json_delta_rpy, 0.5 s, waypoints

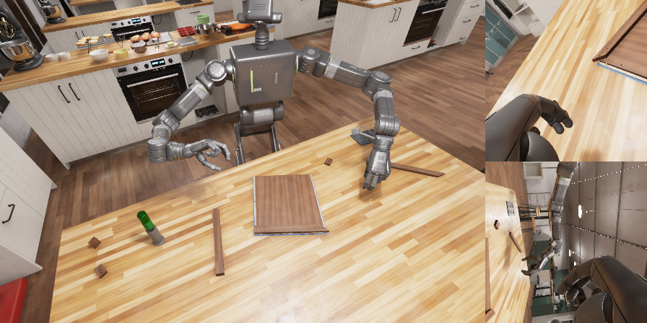R 506 -262 281, 53 66 -52, -51 75 43, 32, tips 15 23 124, 24 70 126, 6 70 125, -10 40 66, -21 39 60. L 568 297 110, -2 -2 -100, -89 46 0, 49, tips 15 -15 124, 24 -79 126, 6 -79 125, -10 -40 66, -21 -39 59. Base. Camera 1110 -249 850, -72 7 -69, 17 98 -7

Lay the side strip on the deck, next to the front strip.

{"right": {"position": {"x": -0.2, "y": 0.7, "z": -0.1}, "grip": 0.33, "thumb": {"thumb_x": 0.2, "thumb_y": 0.5, "thumb_z": 0.0}, "middle": {"middle_x": 0.0, "middle_y": 0.1, "middle_z": 0.0}, "little": {"little_x": 0.6, "little_y": 0.0, "little_z": -0.6}}, "left": {"position": {"x": -92.4, "y": 186.6, "z": 0.4}, "rotation": {"roll": 0.9, "pitch": -0.6, "yaw": -3.3}, "thumb": {"thumb_x": 0.1, "thumb_y": -0.2, "thumb_z": 0.0}, "index": {"index_x": 0.0, "index_y": -0.2, "index_z": 0.0}, "middle": {"middle_x": 0.0, "middle_y": -0.1, "middle_z": 0.0}, "ring": {"ring_x": 0.0, "ring_y": 0.0, "ring_z": 0.1}, "little": {"little_x": 0.1, "little_y": 0.0, "little_z": 0.1}}, "base": {"forward": 0.1, "left": -0.2, "turn_left": 0.0}}
